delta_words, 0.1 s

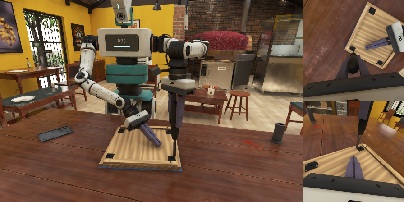R 30 407 639, 65 55 -52, -63 0 -78, 2. L 92 271 573, 0 100 -3, -54 3 84, 30. Base. Camera 440, 0 31 95, 100 -1 0

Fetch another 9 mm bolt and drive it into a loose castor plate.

R down 2 close 1 L right 2 tipaway 0 close 29
